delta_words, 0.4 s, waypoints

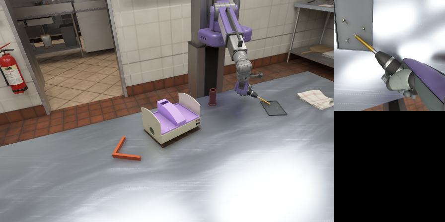R 451 673 1246, 50 48 72, -35 87 -34, 0, tips 36 65 102, 19 32 77, 6 29 74, -8 26 69, -21 28 64. Base. Camera 711, -3 53 84, 100 6 0

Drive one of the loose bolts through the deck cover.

R right 44 near 22 cw 3t499507495i500498475m499499497r500503485l504501494
